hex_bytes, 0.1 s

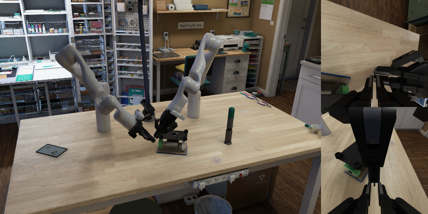R -43 752 1341, 66 71 24, 35 0 -94, 15. L -4 735 1356, -53 82 -21, -77 -57 -29, 6. Camera 891, 0 39 92, 100 -1 0

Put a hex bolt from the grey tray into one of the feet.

7ED7FC7E0800800800C9C7FD7FD7E4800800800FFF
